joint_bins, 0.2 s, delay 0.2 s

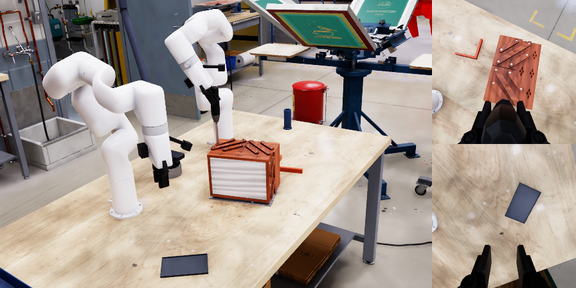R joints 21 -28 -33 129 -16 76 -67, 400 -450 289, 0 0 -100, 88 -47 0, 34. L joints 40 -18 29 110 -21 89 -82, 269 4 391, 44 23 -87, 49 -87 1, 34. Camera 1299 -1315 907, -57 73 -39, 80 59 -7

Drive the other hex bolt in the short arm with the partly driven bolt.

128 128 128 128 128 128 128 99 128 129 128 126 128 129 128 0
